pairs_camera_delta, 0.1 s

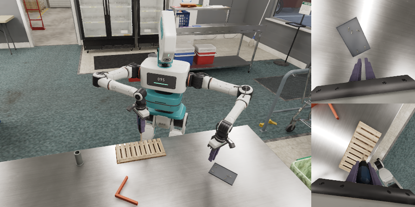R -94 164 1336, -2 84 55, -55 -47 69, 30. L 344 338 1262, -13 82 56, -81 24 -54, 13. Base. Camera 1035, 3 -83 -55

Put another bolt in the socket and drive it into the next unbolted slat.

R: position x=+0 y=-1 z=+0 rotation rx=+0.0 ry=+0.0 rz=+0.1 grip=-30 | L: position x=+23 y=+16 z=+3 rotation rx=+0.3 ry=-6.7 rz=-9.2 | base forward=+0 left=+0 turn_left=+0.0
